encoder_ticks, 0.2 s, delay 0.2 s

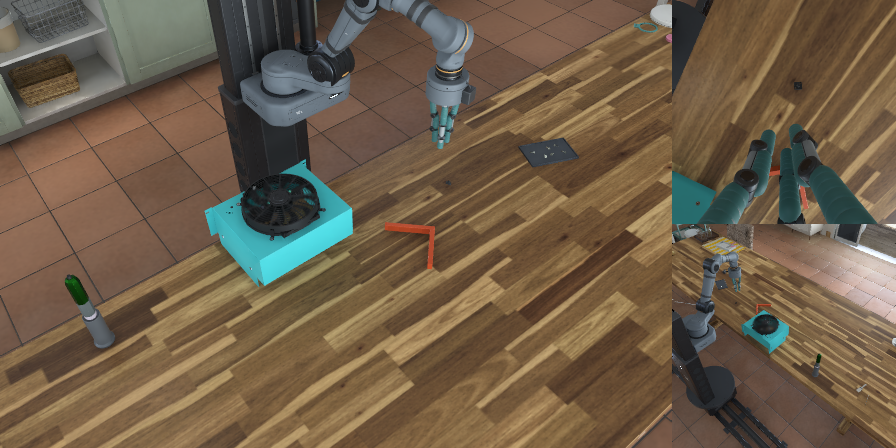R joints -27 13 22 88 -24 83 5, 561 156 189, 0 -1 -100, 26 97 -1, 20. Torso joints 662. Base. Camera 1433 -791 1205, -57 39 -72, 60 80 -4
1744,2199,2302,3047,1773,2996,2103,20,662,0,0,2048

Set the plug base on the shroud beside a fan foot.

1700,2205,2404,3087,1840,2812,2204,20,662,0,0,2048
